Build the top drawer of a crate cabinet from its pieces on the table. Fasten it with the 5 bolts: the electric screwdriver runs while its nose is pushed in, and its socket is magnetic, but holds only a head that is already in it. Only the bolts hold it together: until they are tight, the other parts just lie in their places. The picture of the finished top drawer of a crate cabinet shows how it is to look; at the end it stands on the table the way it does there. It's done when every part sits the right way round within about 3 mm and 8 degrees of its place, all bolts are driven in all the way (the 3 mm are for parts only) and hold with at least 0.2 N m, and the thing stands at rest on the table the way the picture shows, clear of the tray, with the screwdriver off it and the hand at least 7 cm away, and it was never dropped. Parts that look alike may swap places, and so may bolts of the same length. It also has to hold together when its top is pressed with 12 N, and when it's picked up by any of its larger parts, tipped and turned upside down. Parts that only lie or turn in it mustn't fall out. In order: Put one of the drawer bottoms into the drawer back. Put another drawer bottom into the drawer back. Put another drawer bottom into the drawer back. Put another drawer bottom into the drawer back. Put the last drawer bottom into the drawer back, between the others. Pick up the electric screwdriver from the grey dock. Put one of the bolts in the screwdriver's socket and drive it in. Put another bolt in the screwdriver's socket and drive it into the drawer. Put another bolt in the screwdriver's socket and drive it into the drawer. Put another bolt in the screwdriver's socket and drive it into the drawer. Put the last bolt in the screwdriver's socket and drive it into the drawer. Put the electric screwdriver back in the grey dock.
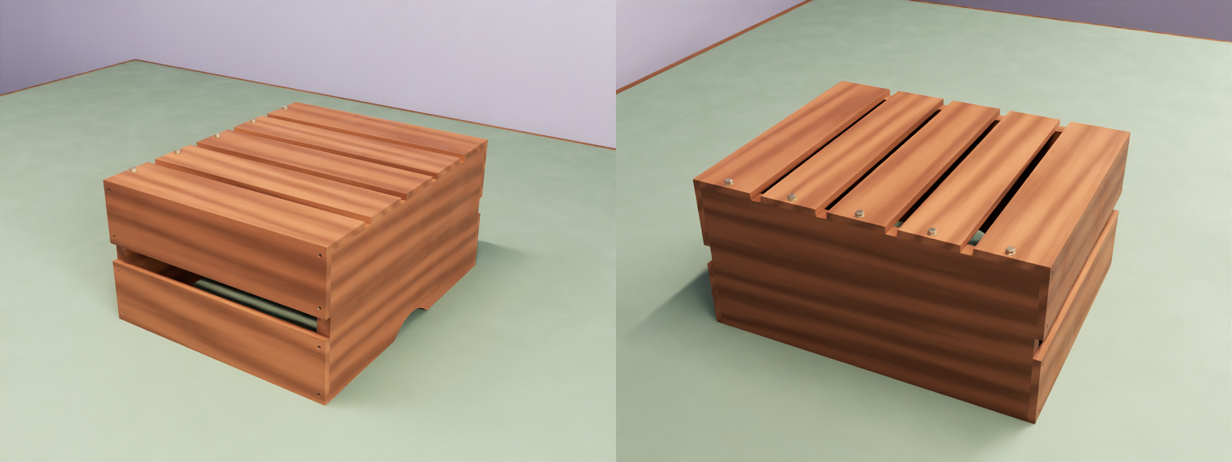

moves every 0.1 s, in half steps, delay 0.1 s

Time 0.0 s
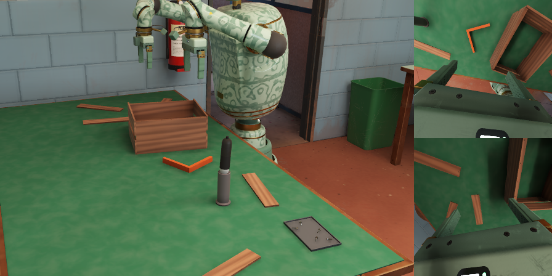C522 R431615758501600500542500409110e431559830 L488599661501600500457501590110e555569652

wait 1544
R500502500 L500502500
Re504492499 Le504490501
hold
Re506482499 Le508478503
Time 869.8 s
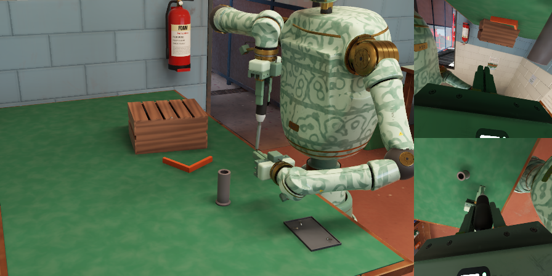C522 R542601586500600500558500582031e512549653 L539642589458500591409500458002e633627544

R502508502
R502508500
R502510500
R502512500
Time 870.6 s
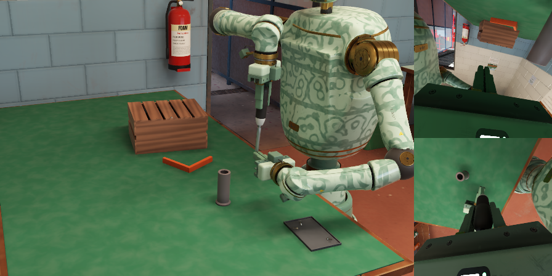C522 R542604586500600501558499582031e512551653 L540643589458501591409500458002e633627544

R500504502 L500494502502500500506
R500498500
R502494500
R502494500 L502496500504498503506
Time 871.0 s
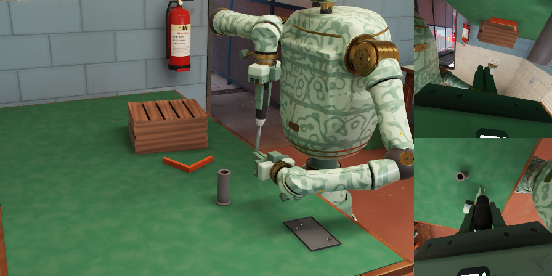C522 R542604586500600500558499582031e512551653 L539643589458501591409500458003e633627544

R502496502
L502498500500500500500
hold
hold
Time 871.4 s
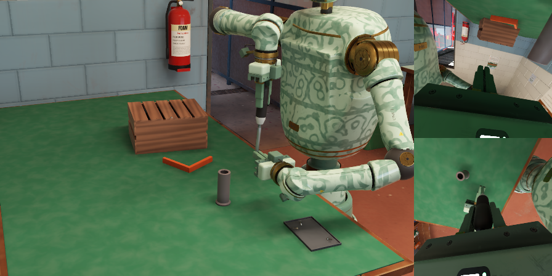C522 R542603586500600500558500582031e512551653 L539642589458500591409500458002e634627545

hold
hold
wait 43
L500500502500500500514
L500500502500500500509
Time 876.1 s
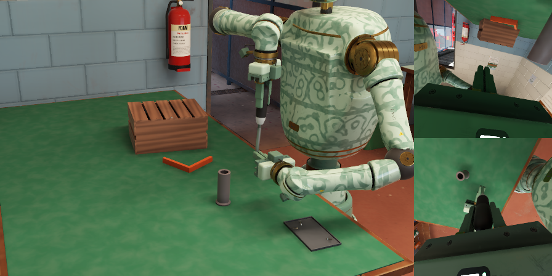C522 R542603586501600500558500582031e512551653 L539642589458500591409500458002e634627545

hold
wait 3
R500496500 L502498498
R500492500 L503498494
R502486502 L506500489
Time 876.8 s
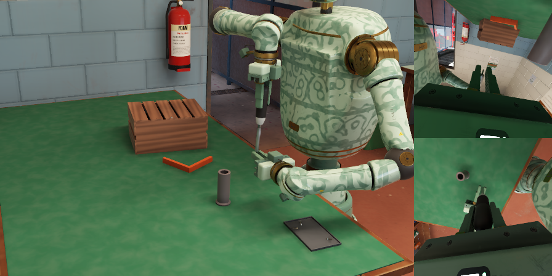C522 R542603586500600500558500582031e512551653 L539642589458500591409500458011e634627545

R502480502 L509500479
R497476504 L514500474498500500500
R490474511 L517504468492500499500
R478474525 L519510467484500498500
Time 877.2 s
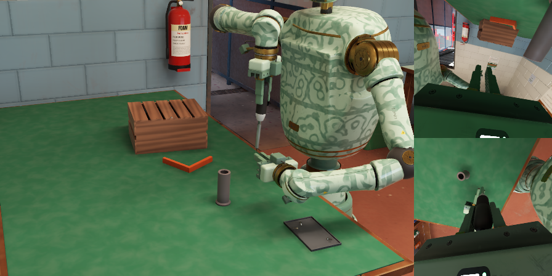C522 R542600586500600500558500582031e512548653 L541642585458501591409500458011e635625543

R463480541 L520516465474502496500
R449488553 L520522465466502495500
R440494564 L520526465458504494500
R432496571 L522528465455504493500
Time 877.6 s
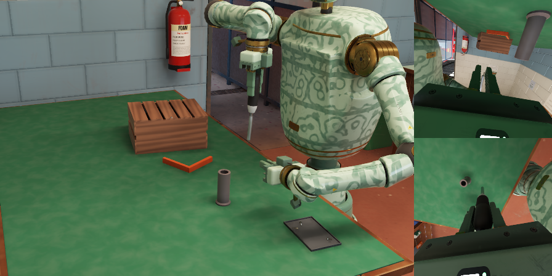C522 R536596592500600500558500582031e507546662 L545645578458514590409496459011e638619537

R428498576 L524528463453504491500
R427498578 L525526459453506491500
R430498576 L523526457453506491500
R430496572e476518579 L525528457453508491500
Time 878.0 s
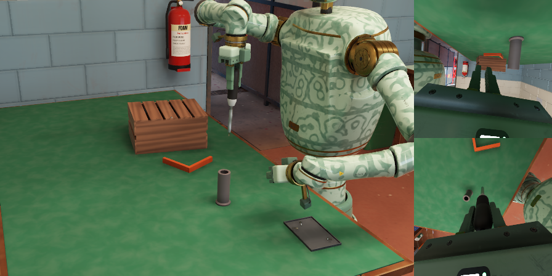C522 R519596609500600500558500582031e498548679 L550652569464549579407488465011e641609531

R430496572 L526526460453508489500e503468482
R428498572 L526526460453510489500
R426500574 L527524458453510489500
R426504574 L529524458453510487500
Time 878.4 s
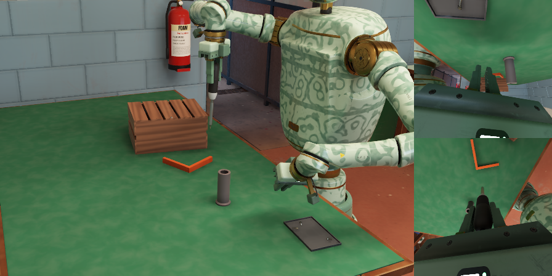C522 R504595624500600500558500582031e494551696 L555657560473575560404485475011e642602526

R426500574 L529522458456510485500
R428498574 L530522460456512485500
R430498574 L534520465456514483500
R432498572 L535518467458512483500
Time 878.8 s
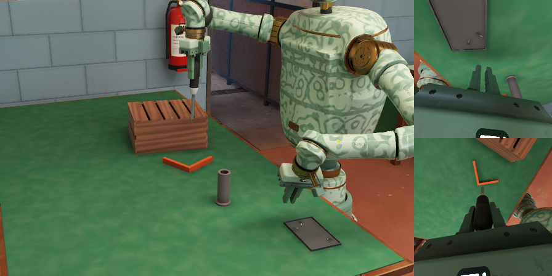C522 R488596639500600500558500582031e493554712 L561663551485593533401489488011e641598524

R430498574 L533518471462510486500
R428498574 L528520476468510487500
R426498572 L523522485477508490500
R431500568 L515524492487504494500
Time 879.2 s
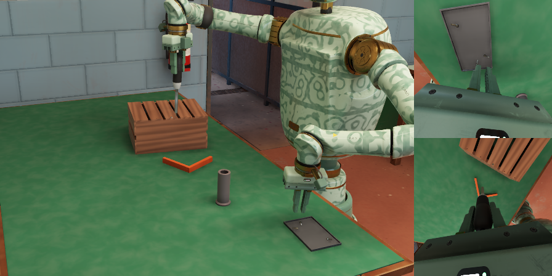C522 R473596655501600500558500582031e495557723 L568667545497600507400498498011e639598524

R440504562 L510524498494502497500
R452508551 L506520501
R466512537 L504514501
R480516523 L502508500
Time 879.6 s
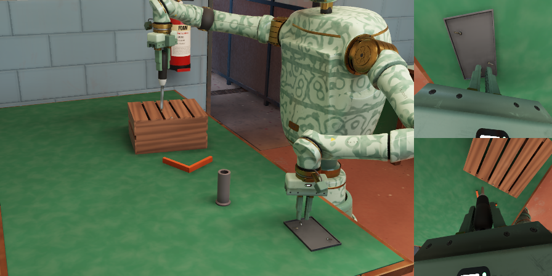C522 R459598668501600500557500582031e497560728 L570672544500600501400500500011e639601525

R493518509 L502504500
R500518502
R502512500
R500506500
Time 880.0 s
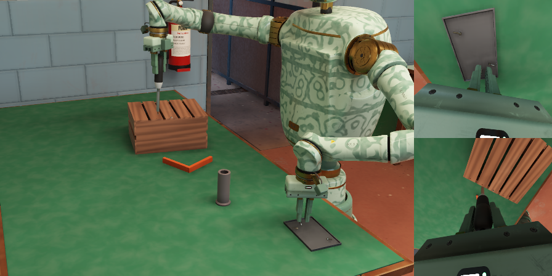C522 R456602671500600500558500582031e497563730 L570673544500600501400500500011e639601525

hold
R502498498
hold
hold
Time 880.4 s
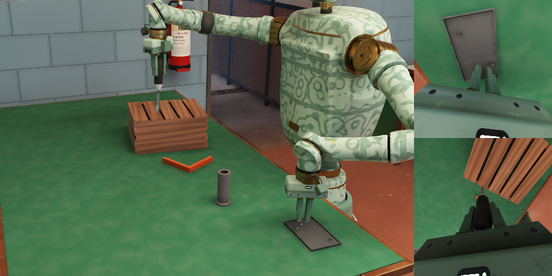C522 R456603671500600500558500582031e497564730 L570673544500600501400500500011e639601525

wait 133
R500498502
R497500504
R495500505
R495502507e500510500
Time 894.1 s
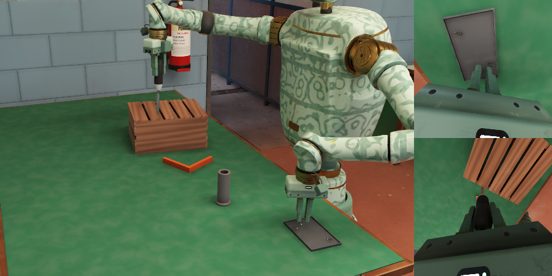C522 R456603671500600500558500582031e497564730 L571673544500600501400500500011e639601525

R497502506
R499504504
R500504502
R500506500
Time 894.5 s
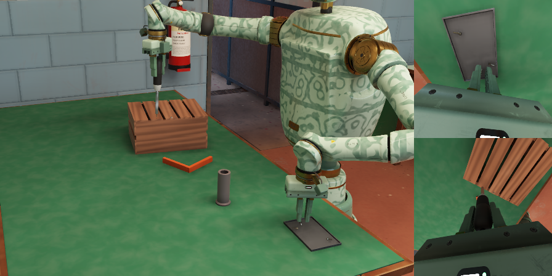C522 R455604672500600500558500582031e497566730 L570673544500600501400500500011e639601525

R500506500
R502506500
R502506500
R500498500
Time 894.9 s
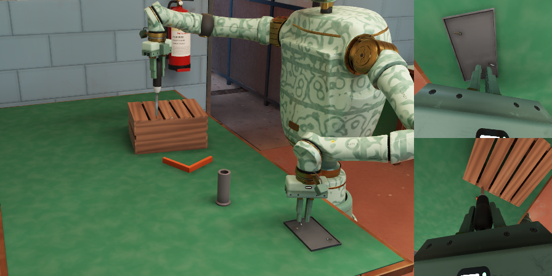C522 R455606672500600500558500582031e497566730 L571673544500600501400500500011e639601525

R500496500
hold
hold
hold
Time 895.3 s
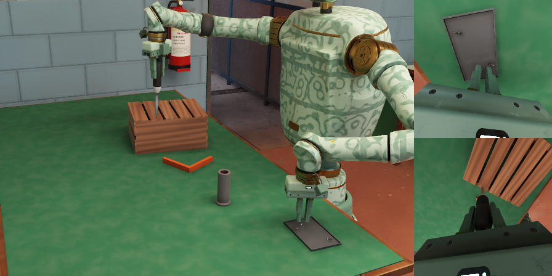C522 R455606672500600500558500582031e497566730 L570673544500600501400500500011e639601525

hold
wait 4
R502498500
R504498499
R506500499
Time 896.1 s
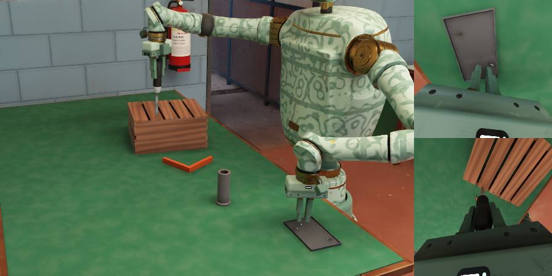C522 R455606672500600500558500582031e497566730 L570673544500600501400500500011e639601525

R504500503
R501500504
R499500504
R498500502
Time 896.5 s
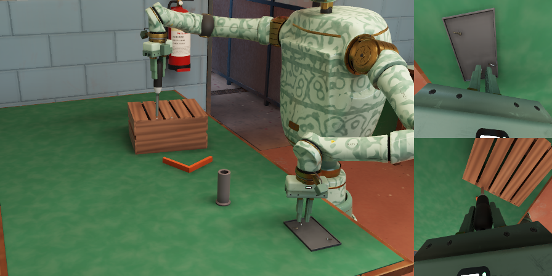C522 R455606672500600500558500582031e497567731 L571673544500600501400500500011e639601525

R496500499
hold
R498500498
R501500496
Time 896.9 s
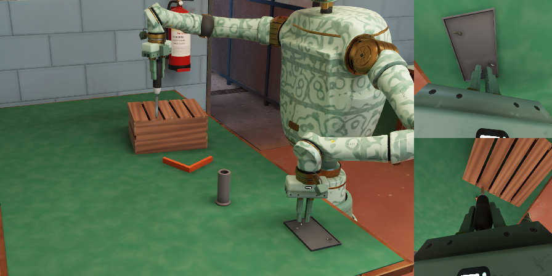C522 R455607672501600500558500582031e497567730 L571673544500600501400500500011e639601525

R503500496
R504500499
R506500501
hold
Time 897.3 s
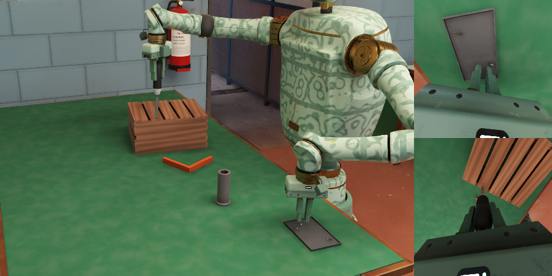C522 R455607672500600500558499582031e497567730 L570673544500600501400500500011e639601525

R502500502
R500500502
hold
hold
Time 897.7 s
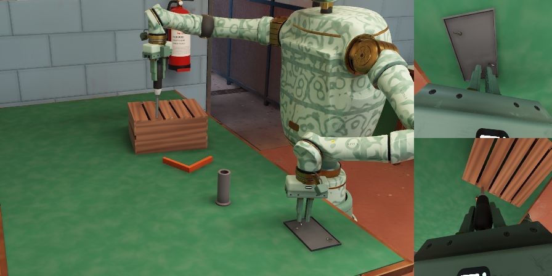C522 R455608672500600500558500582031e497567730 L571673544500600501400500500011e639601525

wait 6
R500502500
R500506500
R500508500
R500508502
R500508502
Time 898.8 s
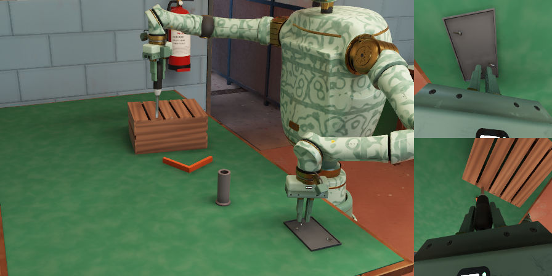C522 R455608672500600500558500582031e497568730 L571673544500600501400500500011e639601525

R500508500
R500510500
hold
hold
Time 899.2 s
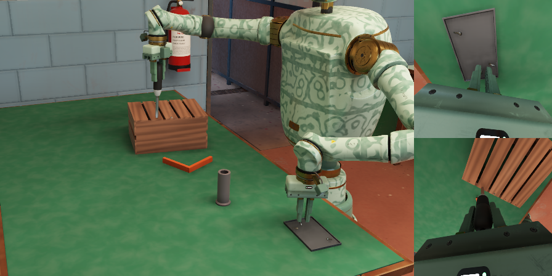C522 R455609672500600500557500582031e497568730 L571673544500600501400500500011e639601525

R500510500
hold
R500510500
hold
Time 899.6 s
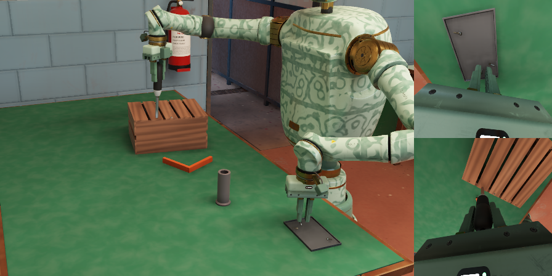C522 R455609672500600500558500582031e497568730 L571673544500600501400500500011e639601525

R500510502
hold
R500512500
hold
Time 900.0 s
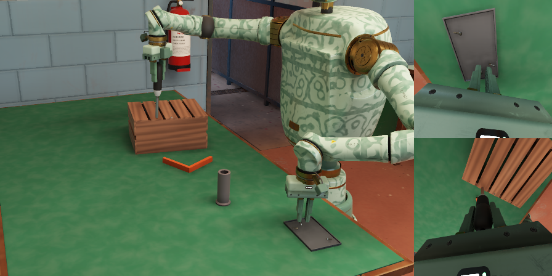C522 R455609672500600500558500582031e497568730 L571673544500600501400500500011e639601525

hold
hold
hold
hold
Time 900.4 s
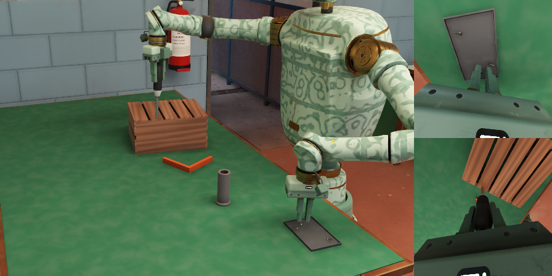C522 R455609672500600500558500582031e497568730 L571673544500600501400500500011e639601525

hold
hold
hold
hold
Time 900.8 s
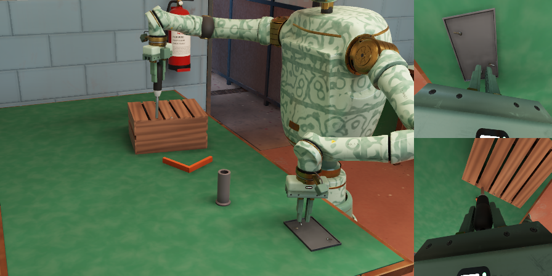C522 R455609672500600500558500582031e497568730 L571673544500600501400500500011e639601525

hold
R500512502
hold
hold
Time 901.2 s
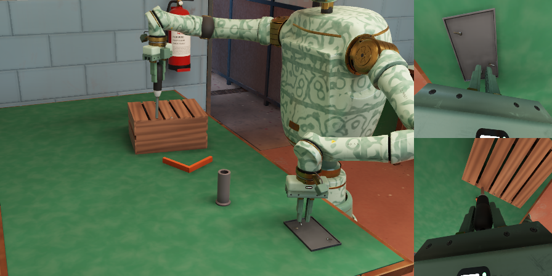C522 R455609672500600500558500582031e497569730 L571673544500600501400500500011e639601525

R500510500
hold
R500512500
hold
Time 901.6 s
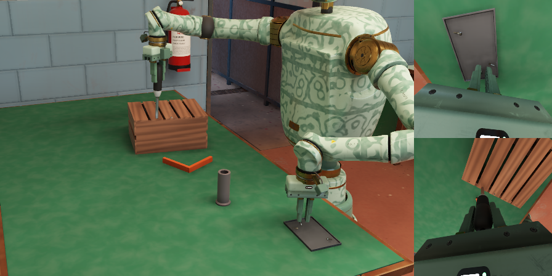C522 R455609672500600500558500582031e497569730 L571673544500600501400500500011e639601525

hold
hold
hold
hold
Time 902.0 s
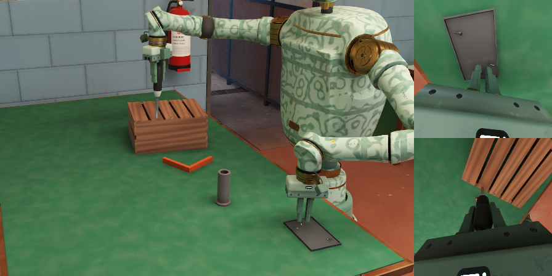C522 R455610672500600500558500582031e497569730 L571673544500600501400500500011e639601525

hold
hold
R500512500
hold
